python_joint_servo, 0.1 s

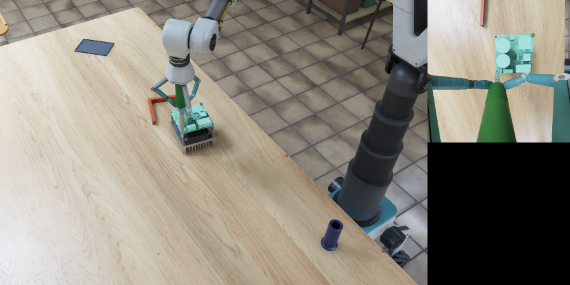R joints 68 51 -79 91 75 -85 -98, 601 -347 181, -2 -3 -100, -74 67 0, 21, tips 0 -18 165, 14 7 165, -15 8 166. Torso joints 489. Base. Camera 1096 591 1141, -38 -58 -72, -84 54 1
arm.servo_j([1.179, 0.895, -1.381, 1.591, 1.310, -1.483, -1.718])
arm.gripper.move(0.021)
arm.move_thumb(0.000, -0.018, 0.165)
arm.move_index(0.014, 0.007, 0.165)
arm.move_middle(-0.015, 0.008, 0.166)
torso.move(0.489)
base.move(0.000, 0.000, 0.000)

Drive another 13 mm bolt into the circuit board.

arm.servo_j([1.176, 0.896, -1.382, 1.592, 1.308, -1.480, -1.717])
arm.gripper.move(0.006)
arm.move_thumb(0.000, -0.001, 0.154)
arm.move_index(-0.005, -0.005, 0.153)
arm.move_middle(0.003, -0.003, 0.153)
